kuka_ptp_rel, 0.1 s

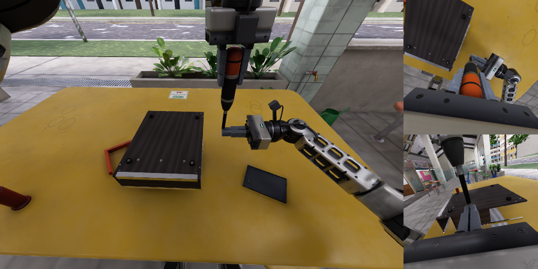R joints 28 44 -35 99 -49 57 -78, 431 -75 190, 5 100 -6, 100 -5 0, 2. L joints 121 -2 -95 65 -60 98 -103, 431 -65 358, 1 -1 -100, 16 -99 1, 34. Torso joints 373. Base. Head 0 45. Camera 122 0 488, 71 0 -71, 0 -100 0

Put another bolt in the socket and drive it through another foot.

R: PTP_REL {A1 0.02, A2 -0.08, A3 -0.06, A4 -0.01, A5 -0.07, A6 -0.06, A7 0.02}
R: GRIP(0.0)
L: GRIP(23.8)
